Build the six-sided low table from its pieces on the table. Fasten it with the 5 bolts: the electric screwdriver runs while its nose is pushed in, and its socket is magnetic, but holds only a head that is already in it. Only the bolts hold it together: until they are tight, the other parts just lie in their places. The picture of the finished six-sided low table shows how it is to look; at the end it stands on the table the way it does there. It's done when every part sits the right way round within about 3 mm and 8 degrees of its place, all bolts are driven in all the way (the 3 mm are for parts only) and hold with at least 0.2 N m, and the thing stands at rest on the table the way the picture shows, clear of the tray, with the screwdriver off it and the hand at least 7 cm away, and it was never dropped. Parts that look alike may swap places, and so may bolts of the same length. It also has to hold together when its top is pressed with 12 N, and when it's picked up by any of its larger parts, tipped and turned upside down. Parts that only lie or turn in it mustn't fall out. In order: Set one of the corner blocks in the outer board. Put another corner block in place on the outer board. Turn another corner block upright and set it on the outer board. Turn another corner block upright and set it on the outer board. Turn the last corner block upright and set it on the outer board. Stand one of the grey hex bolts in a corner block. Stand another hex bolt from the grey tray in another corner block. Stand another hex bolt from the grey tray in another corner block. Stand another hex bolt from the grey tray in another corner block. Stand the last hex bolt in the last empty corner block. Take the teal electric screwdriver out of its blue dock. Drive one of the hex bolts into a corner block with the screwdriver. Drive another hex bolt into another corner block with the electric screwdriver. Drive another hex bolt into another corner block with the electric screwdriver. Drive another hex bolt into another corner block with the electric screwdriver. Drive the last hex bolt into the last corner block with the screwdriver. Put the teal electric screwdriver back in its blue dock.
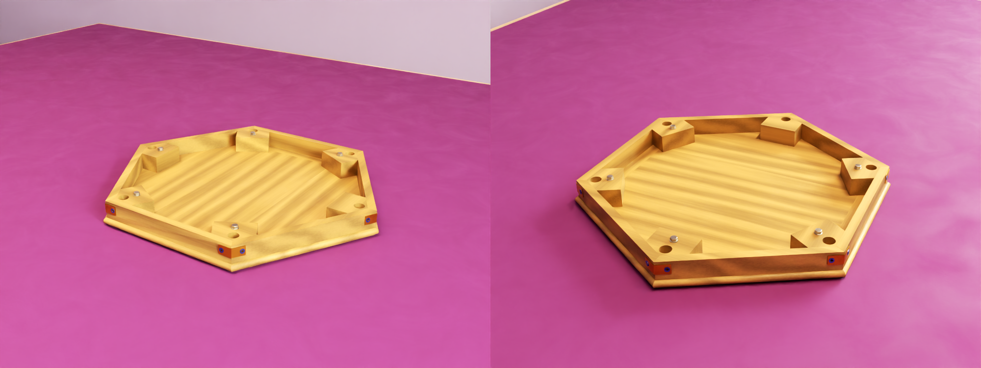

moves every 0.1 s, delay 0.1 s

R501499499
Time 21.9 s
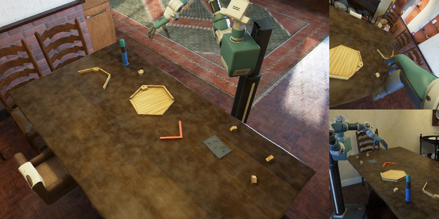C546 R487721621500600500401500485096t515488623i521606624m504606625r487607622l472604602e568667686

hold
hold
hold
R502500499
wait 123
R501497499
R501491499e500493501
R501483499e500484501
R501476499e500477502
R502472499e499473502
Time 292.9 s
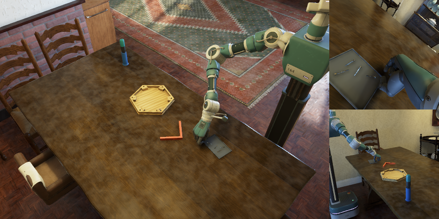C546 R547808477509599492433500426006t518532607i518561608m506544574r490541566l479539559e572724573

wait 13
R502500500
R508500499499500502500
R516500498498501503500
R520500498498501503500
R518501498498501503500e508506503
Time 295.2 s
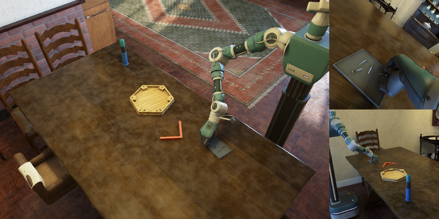C546 R556811476503599488432493427006t518532607i518561608m506544574r490541566l479539559e577729575

hold
R501500500
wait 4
R501500500
R501501500
hold
R503501501
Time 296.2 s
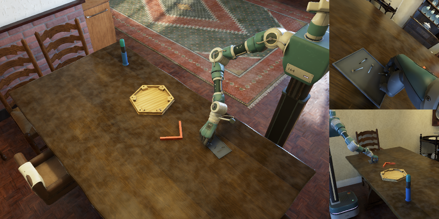C546 R556812476503599488432493427005t518532607i518561608m506544574r490541566l479539559e577730575

R504502503
R504501503
hold
hold
R501501500t500500501i500499500
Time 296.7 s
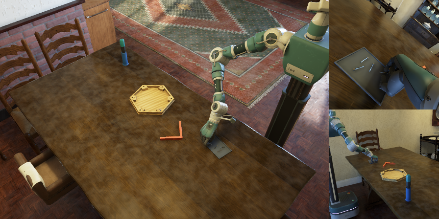C546 R557812476503599488432493427004t518534606i518561608m506544574r490541566l479539559e578730575

hold
Rt500502499i500497498m500500498r500500498l500500499
R501500500t501504498i501495497m500500497r500500497l500500497
Ri501495498m500500497l501500497
Rt500503499m500500497r500500497
Rt500501500m500500497r500500497l501501497
R501500500t500502500i500499500m500500497
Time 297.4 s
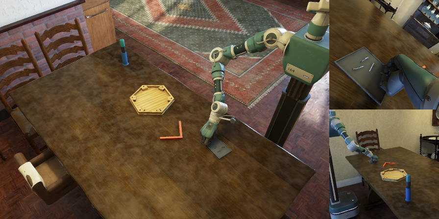C546 R557812477503599488432493427000t518538604i519556605m506544570r490540562l480539556e578730575

Rt500502500i500498500m500500497r500500497l500500498
R501500500t500502500i500498500m500500497r500501497l500500498
R501501500t500502500i500498500m500500497l500500498
Rt500502500i500498500m500500497r500501498
Rt500503500i500498500r500501498l500501499
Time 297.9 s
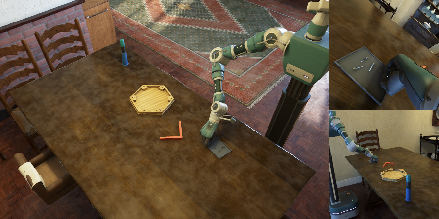C546 R557812476503599488432493427000t518540604i519554605m506544566r490541558l479540553e578730575

Rm500501498l500501499
Rt500503499i500497499
Rr499501499l500501499
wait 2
R501500500
hold
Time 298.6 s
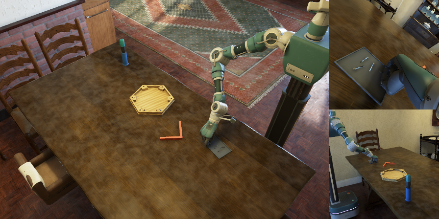C546 R557812476503599488432493427000t518540605i519554606m506545563r489543556l478542551e578730575

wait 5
Re546539509
hold
Ri501496499
Ri501496498
R500499500
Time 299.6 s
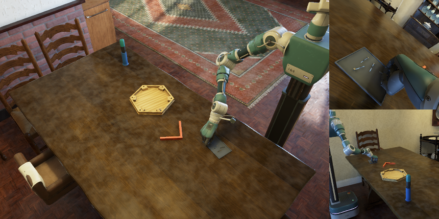C546 R557812477503599488432493427000t518540605i519553607m506545563r489543556l478542551e590740577

R501496499t500504499
R501491500
R499482502
R494477507
R485479516
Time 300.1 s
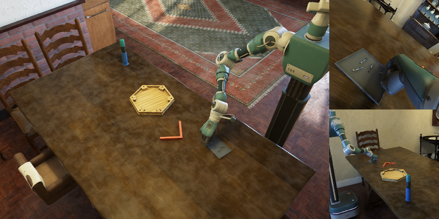C546 R556807477503599488432493427000t518541605i519554607m506545563r489543556l478542551e587737580

R479486523
R480491523
R485494518
R493496509
hold
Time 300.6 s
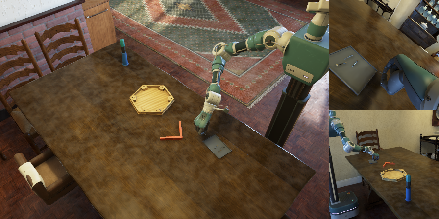C546 R547802487503599488432493427000t518541605i519554607m506545563r489543556l478542551e583728586

hold
hold
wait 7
Rt501503498
R498498503501501501500
R489493510502501502500
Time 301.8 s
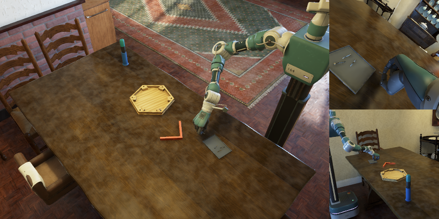C546 R546801488503599488432493427000t518541605i519554607m506545563r489543556l478542551e583727587

R480488518504502503500
R472483525505502504500
R468481529506502505500
R466480531507503506500
R466481532507503506500
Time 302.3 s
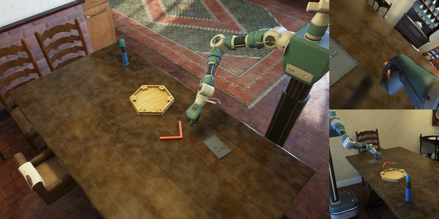C546 R531793501495600498429495429000t518541605i519553607m506545563r489543556l478542551e579716592

R465481533507503506500
R466483534507503506500
R469486535507503506500
R473489534508503506500
R477493534509503506500
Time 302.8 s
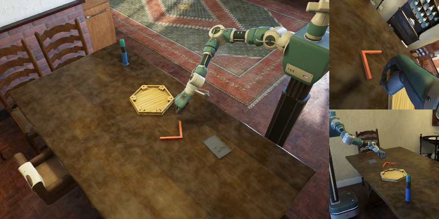C546 R514786518486598510426496432000t518541605i519553607m506545563r489543556l478542551e577706596

R480496534509503507500
R481497536509504507500
R481498537509504507500
R480499538509504506500
R480501539510504506500
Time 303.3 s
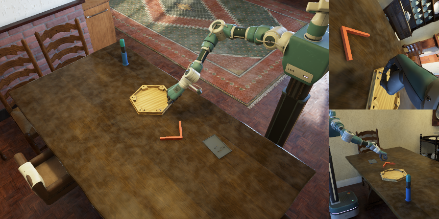C546 R502784538476593526423498437000t518541605i519553607m506545563r489543556l478542551e577699598

R480500539510504507500
R481500538510503507500
R483500538510503506500
R485500536510504506500e499499499
R487501533510504506500
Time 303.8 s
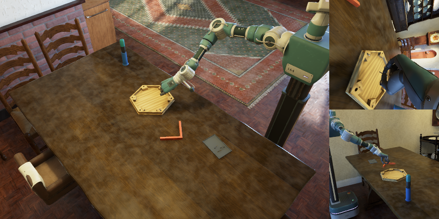C546 R491784561468583546418500442000t518541605i519553607m506545563r489543556l478542551e577697599

R488503532509503506500
R491507537509503505500
R494508541509503505500
R498510540509503505500
R501512537509503505500
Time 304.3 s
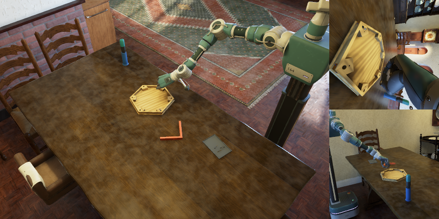C546 R486788581464571561415502447000t518541605i519553607m506545563r489543556l478542551e578699600

R503513533509503505500
R504512529509504505500
R504512524508503504500
R503511520506502503500
R503512517504501502500
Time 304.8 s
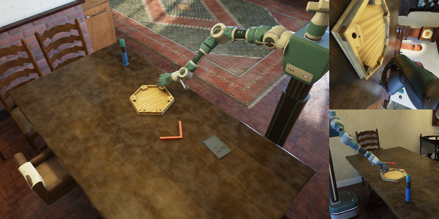C546 R487794597463559572412503452000t518541605i519553607m506545563r489543556l478542551e581706599

R503513512
R502513506
R501511501
hold
hold
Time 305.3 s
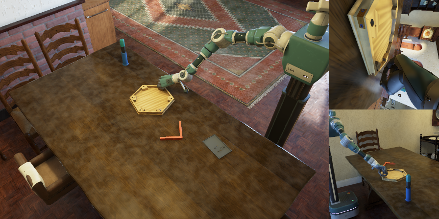C546 R487801600463557573412503452000t518541605i519553607m506545563r489543556l478542551e582712597

hold
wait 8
R502500499
R502502497
R502504497
R502504498
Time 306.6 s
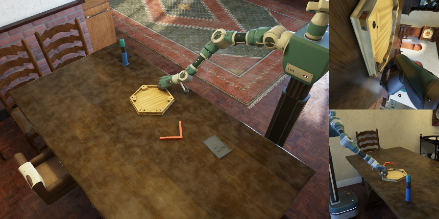C546 R487801599462557573412503452000t518541605i519553607m506545563r489543556l478542551e582713597

R503504498
R503503498
hold
hold
R501499500
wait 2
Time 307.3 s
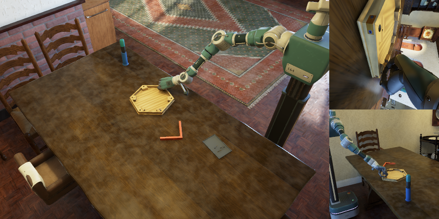C546 R487803599462557573412503452000t518541605i519553607m506545563r489543556l478542551e582715596

Rt500503499i500497498
Rt500501499i500499499
Rt500499500i500501500
hold
Rt500498500i500502500
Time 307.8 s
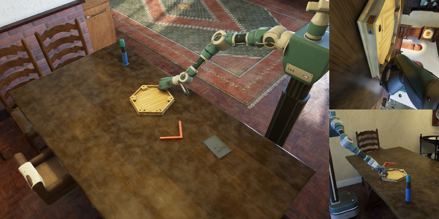C546 R487803599462557573412503452000t518540605i519554607m506545563r489543556l478542551e582715596

Rt500495500i500505500m500499502r500499502l500499501
Rt500494501i499506501m500499505r500499505l500498504
Rt500494501i499505501m500498507r501498506l501498505
Ri499503501m500499507r501498506l501498505
Rt499498500m500500506r500499505l500500505
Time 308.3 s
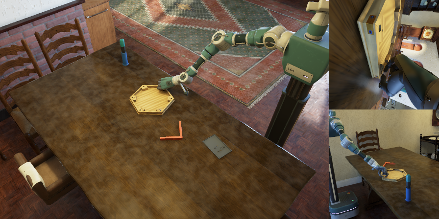C546 R487803599462557573412503452003t518534606i518560608m506543569r490541561l479539555e582715596

hold
Rl500500502
Rm500501501r500500501
hold
Rm500500501
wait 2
R503495497
R505489493
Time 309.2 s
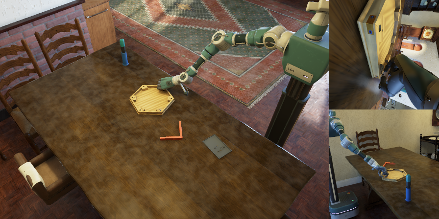C546 R487803598462557573412503452005t517532606i518561608m506543574r490540566l479539559e582714596

R505481492
R504476493
R503474494
R503478495
R503484497
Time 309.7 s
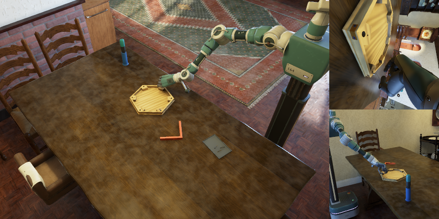C546 R489793595462557573412503452005t517532606i518561608m506543574r490540566l479539559e581704600

hold
hold
hold
hold
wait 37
R503498497499500500500
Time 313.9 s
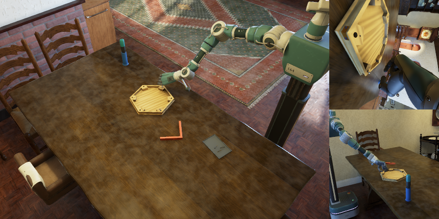C546 R489790594462557573412503452005t517532606i518561608m506543574r490540566l479539559e580702601

R508496488497497499500
R514493477496494498500
R520491466494491496500
R524491460492489495500
R525491457492488494500
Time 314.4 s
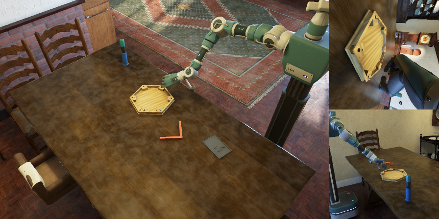C546 R496788581457565562419502442005t517532606i518561608m506543574r490540566l479539559e579693602

R526491457493488494500
R526492456493488494500
R525493456493489494500
R524494458493489493500
R524494459493487492500
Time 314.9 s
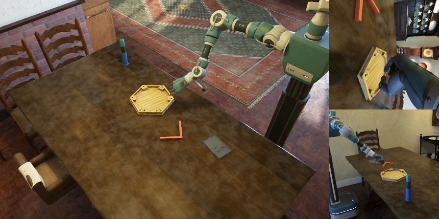C546 R509784557454577544433502426005t517532606i518561608m506543574r490540566l479539559e578685602

R525496458493487491500
R525497456493487491500
R525498455494487491500
R525498455494487491500
R525498455494487491500
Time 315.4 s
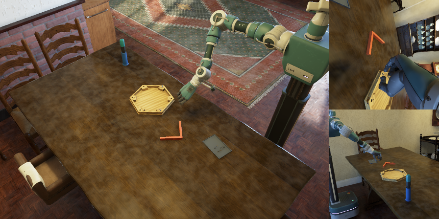C546 R520784535459587526451502413005t517532606i518561608m506543574r490540566l479539559e577686602

R524498455495487491500
R525498455496487491500
R525498455496487490500
R525499455497487490500
R524501455497487490500
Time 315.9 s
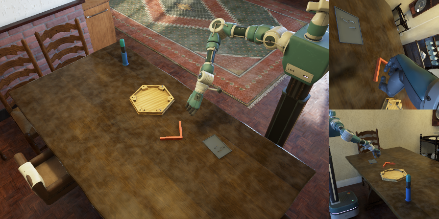C546 R534783508472595509475502403005t517532606i518561608m506543574r490540566l479539559e576700598

R524503456497487489500
R524505456498486489500
R523510456499487490500
R523515456499489491500
R523520458499490492500
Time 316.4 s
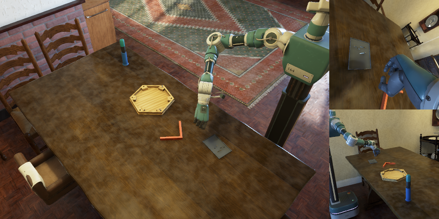C546 R546788484489599501499501400005t517532606i518561608m506543574r490540566l479539559e572716583

R523523459500490492500
R522525460500490492500
R521525461500490492500
R520525464501490492500
R519523467501491493500
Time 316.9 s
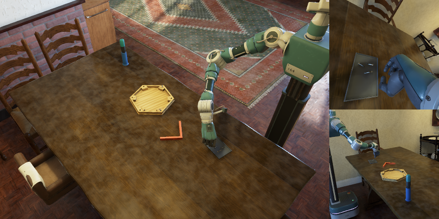C546 R558801463504600501517501402005t517532606i518561608m506543574r490540566l479539559e572731561

R516518472501493494500
R512513479501495496500
R507507490500497498500
R503502497
hold
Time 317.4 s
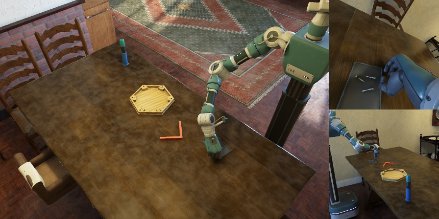C546 R563808454511599503526500403005t517532606i518561608m506543574r490540566l479539559e574736549

hold
hold
R501499500
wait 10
R504500503500501500500
R508502509500503500500e499498511
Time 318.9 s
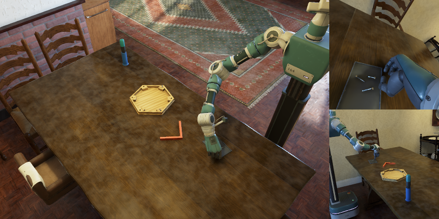C546 R563808455511599503525500403005t517532606i518561608m506543574r490540566l479539559e574736550

R511503513500504500500
R512503514500504501500
R510503511500503501500
R507506507500502500500
R505507503
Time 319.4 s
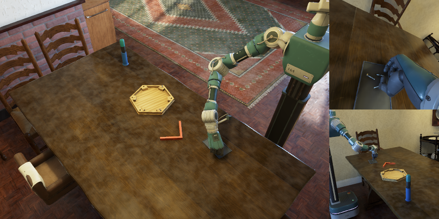C546 R567809460510599502520500402005t517532606i518561608m506543574r490540566l479539559e574735557

R503507501
R502505500
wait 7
R501500500
hold
R501501500t500502500
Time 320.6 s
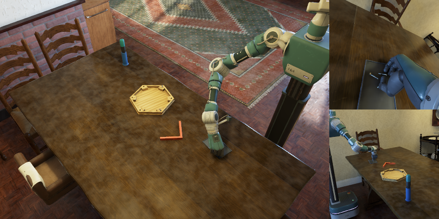C546 R568812461511599502519500402005t517532606i518561608m506543574r490540566l479539559e575736557

Ri500498499m500500499r500500499
Rt501504498i501496498m500500497r500500497l500500498
R501500501t501504498i501495498
Rt501504499m500500497r500500497l501500497
Ri500497499m500500497r500500497l501501497
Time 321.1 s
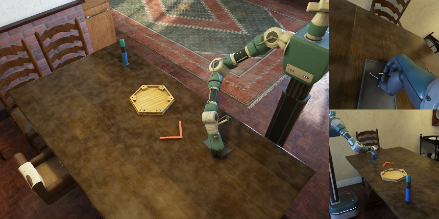C546 R568812461511599502519500402000t518537604i519557606m506543571r490540563l479539557e576736557

Rt500502500i500498500m500500497
Rt500502499i500498500m500500497r500500497l500500498
Rt500502499i500498500m500500497r500501497l500500498
Rt500502500i500498500m500500497l500500498
Rt500502500i500498500m500500497r500501498l500501498
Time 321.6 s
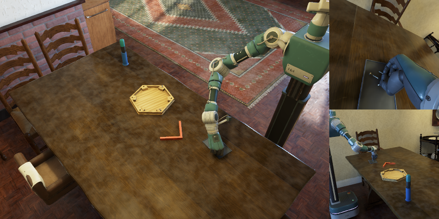C546 R568812461511599502519500402000t518540604i519554606m507543566r490541558l479540553e576736557

Rt500503500i500498500m500500497r500501498
Rt499499501i499501501m500501498l500501499
Ri500500501m500501502r500501501l500501501
Rt500502499i500498499r500500502
R501499500t500502499m500500502l500500501
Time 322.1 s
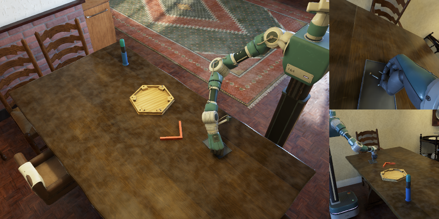C546 R568812461511599502519500402000t518540605i519554607m507544566r490542558l479541553e576736557

hold
hold
Rt500503499i500497499m500500499r500501499
Ri501497499r500501498l500501499
Rm500501498l500501498
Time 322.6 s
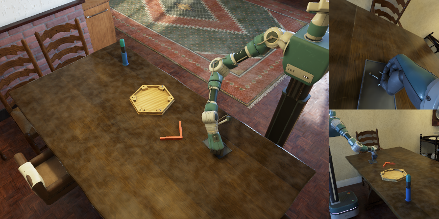C546 R568812461511599502519500402000t518540605i519553607m507544565r490542558l479541553e575736557

Rt501504498i501496498m500501498r500501498
hold
hold
Rm500500499
hold
hold
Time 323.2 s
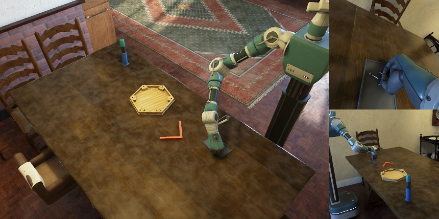C546 R568812461511599502519500402000t518540605i519553607m507545563r490543556l478542551e575736557

hold
R502497500
R501494500
R500487501
R499480502
R491480510
